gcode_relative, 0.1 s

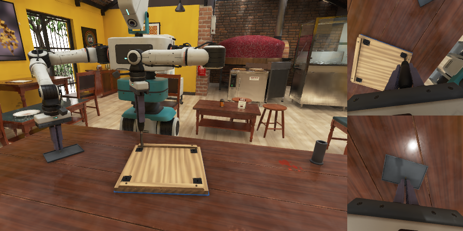R 445 -261 28, -4 -8 -100, 90 -43 0, 7. L 344 110 166, -2 1 -100, -77 -64 0, 30. Base. Camera 1078 443 440, -92 -23 -31, -24 97 1

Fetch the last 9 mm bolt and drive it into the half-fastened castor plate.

T1 G91 G1 X0.3 Y0.1 Z-3.0 A0.0 B0.1 C0.1 S8.3
T2 G91 G1 X3.9 Y4.6 Z12.6 A0.0 B0.0 C0.0 S0.0
